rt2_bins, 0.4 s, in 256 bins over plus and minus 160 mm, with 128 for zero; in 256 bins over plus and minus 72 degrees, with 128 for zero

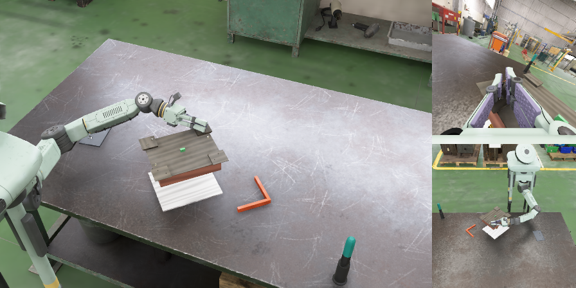R 802 -372 214, 0 -99 -14, -92 -5 38, 6. Base. Camera -465 -984 1448, 66 29 -69, 39 -92 -1

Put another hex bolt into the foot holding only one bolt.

0 128 128 128 128 128 128 231 128 128 128
